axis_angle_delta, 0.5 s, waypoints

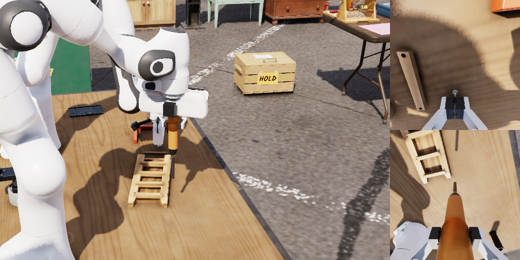R 450 -169 297, 0 1 -100, 87 -49 0, 34. L 500 242 27, 1 -1 -100, 28 96 0, 2. Camera 110 -1511 940, 26 86 -43, 96 -28 2

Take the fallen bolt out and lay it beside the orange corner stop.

right position: 0.0 0.0 0.1; gripper: 0.0
left position: 0.0 0.0 -0.5; rotation: -0.45 -0.89 -0.04 0.1; gripper: 0.0
